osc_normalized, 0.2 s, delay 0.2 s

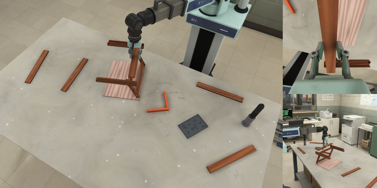R 616 -242 232, 2 1 -100, 38 -92 0, 36. Base. Camera 1376 225 1177, -48 -27 -83, -49 87 0

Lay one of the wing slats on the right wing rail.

[0.000, -0.004, -0.005, 0.003, -0.006, -0.014, 0.49, 0.000, 0.000, 0.000]
